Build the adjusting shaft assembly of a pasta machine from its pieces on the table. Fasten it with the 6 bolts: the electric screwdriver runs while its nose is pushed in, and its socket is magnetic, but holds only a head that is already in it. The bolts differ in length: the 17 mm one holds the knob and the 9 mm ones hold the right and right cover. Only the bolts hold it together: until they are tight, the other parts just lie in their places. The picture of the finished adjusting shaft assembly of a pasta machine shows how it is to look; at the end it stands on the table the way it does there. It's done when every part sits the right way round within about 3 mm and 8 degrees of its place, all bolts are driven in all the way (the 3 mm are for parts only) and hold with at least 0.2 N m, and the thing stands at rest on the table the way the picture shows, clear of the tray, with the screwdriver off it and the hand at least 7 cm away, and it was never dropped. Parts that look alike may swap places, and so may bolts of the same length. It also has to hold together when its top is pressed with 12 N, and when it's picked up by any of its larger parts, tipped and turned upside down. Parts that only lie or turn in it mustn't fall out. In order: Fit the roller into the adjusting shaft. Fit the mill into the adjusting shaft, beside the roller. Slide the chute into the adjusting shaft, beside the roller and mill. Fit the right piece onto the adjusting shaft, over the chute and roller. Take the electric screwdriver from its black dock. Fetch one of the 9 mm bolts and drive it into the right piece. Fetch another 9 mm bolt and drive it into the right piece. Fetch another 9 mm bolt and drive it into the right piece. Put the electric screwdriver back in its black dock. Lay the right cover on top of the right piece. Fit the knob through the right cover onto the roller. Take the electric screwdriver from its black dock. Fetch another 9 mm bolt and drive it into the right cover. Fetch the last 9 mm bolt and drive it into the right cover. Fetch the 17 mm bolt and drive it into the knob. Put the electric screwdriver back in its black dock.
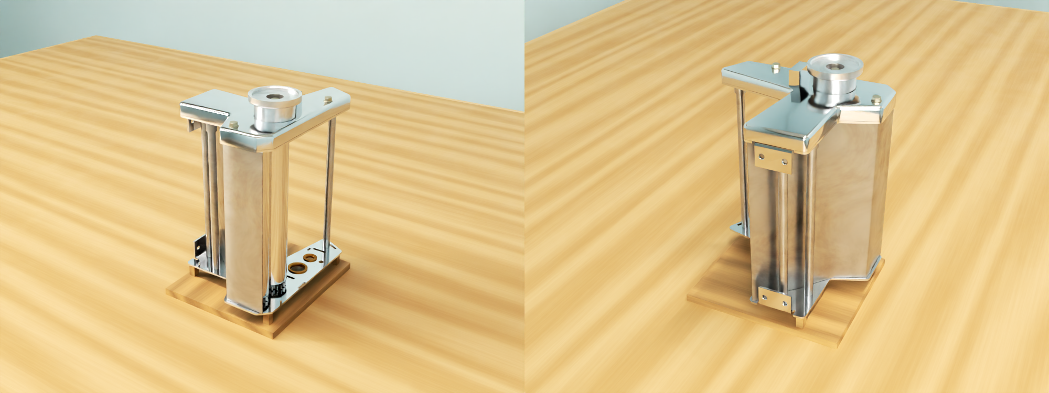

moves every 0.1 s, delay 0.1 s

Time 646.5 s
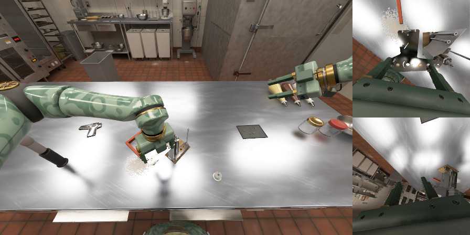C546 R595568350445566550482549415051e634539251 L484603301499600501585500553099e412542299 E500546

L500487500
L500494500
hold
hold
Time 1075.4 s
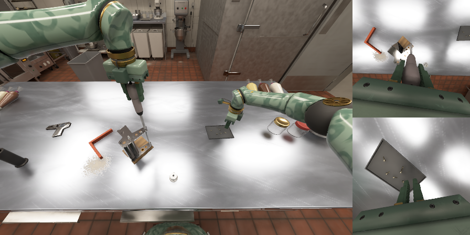C546 R576636358499600499554501584010e594550295 L465564332501600500598499481034e404516293 E500546

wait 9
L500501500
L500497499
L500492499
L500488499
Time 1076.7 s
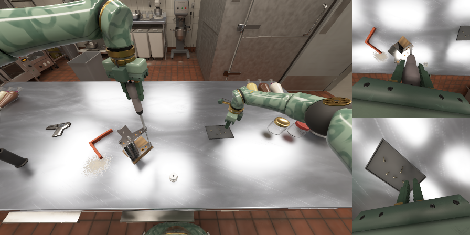C546 R576636358499600499554501584010e594550295 L465563332500600500598500481034e405516292 E500546

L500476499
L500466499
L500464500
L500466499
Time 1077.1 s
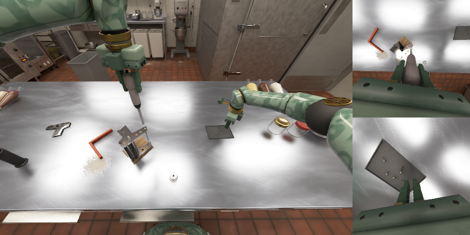C546 R576636358499600499554501584010e594550295 L465553332501600500598499481034e406511291 E500546

L500477499
L500490499
hold
hold
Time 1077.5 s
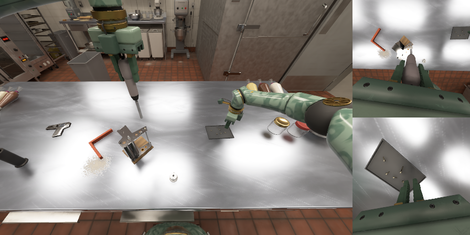C546 R576636358499600499554501584010e594550295 L465546332501600500598499481034e408505289 E500546

hold
hold
hold
hold
L500498499
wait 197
R500499499500499500500
R500499497500495500500
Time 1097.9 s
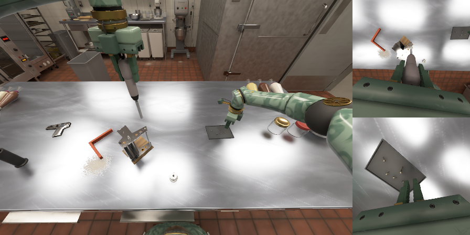C546 R576636358499600499554501584010e594550295 L465546332501600500598499481034e408505289 E500546

R500499495500490500500
R501499493501485500500
R501499492501483500500
R501499491500482500500
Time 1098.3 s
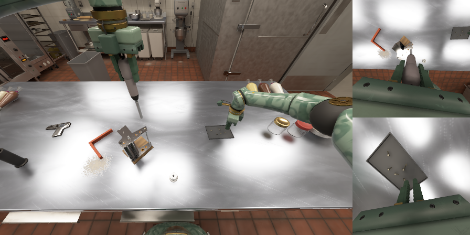C546 R576636356500600500539500592010e596549294 L465546332501600500598499481034e408505289 E500546

R501499491500482500500
R501498492500485500500
R501498493500489500500
hold
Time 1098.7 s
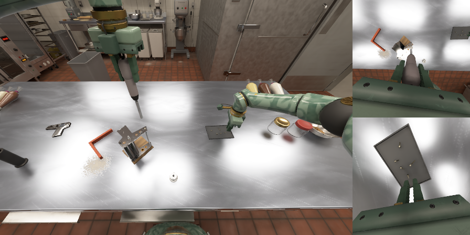C546 R576636352500600500516500599010e599548292 L465546332501600500598499481034e408505289 E500546

hold
hold
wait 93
R500500499
R500507498500502501500
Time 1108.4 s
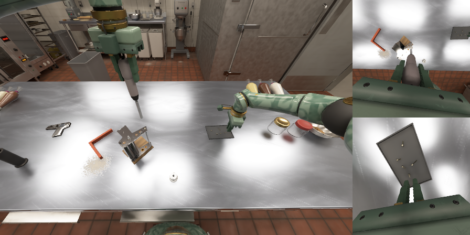C546 R576636352500600500514500599010e600547292 L465546332501600500598499481034e408505289 E500546

R499516497500506501500e497507501
R499517497500506500500
R500511498
R500506499
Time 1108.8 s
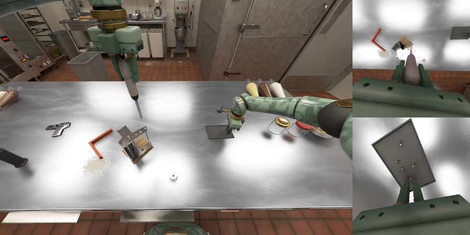C546 R576641351499600499520501598010e599549292 L465545332501600500598499481034e408505289 E500546

R500504499
R500503499
hold
R500501500500500500490
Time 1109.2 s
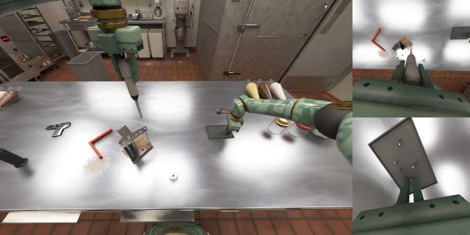C546 R576643351499600500520501598010e599551292 L465545332501600500598499481034e408505289 E500546

hold
hold
hold
hold
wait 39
